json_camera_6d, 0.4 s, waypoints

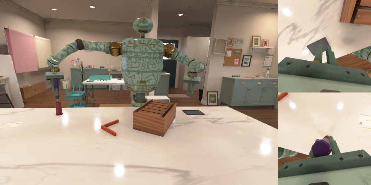R -599 -28 1015, 19 97 -14, -85 10 -51, 30. L 384 1 1051, -3 97 23, -83 -15 54, 13. Base. Camera 417, 2 -97 -23
{"right": {"position": [-0.599, -0.028, 1.015], "rotation": [0.487, -0.218, -0.846, -0.852, 0.096, -0.515], "gripper": 0.030}, "left": {"position": [0.384, 0.001, 1.051], "rotation": [-0.561, 0.173, -0.810, -0.827, -0.153, 0.540], "gripper": 0.013}, "base": [0.000, 0.000, 0.000]}

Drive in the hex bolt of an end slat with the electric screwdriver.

{"right": {"position": [-0.595, -0.112, 0.996], "rotation": [0.485, -0.226, -0.845, -0.852, 0.096, -0.515], "gripper": 0.000}, "left": {"position": [0.384, 0.001, 1.052], "rotation": [-0.561, 0.173, -0.810, -0.827, -0.153, 0.540], "gripper": 0.013}, "base": [0.000, 0.000, 0.000]}
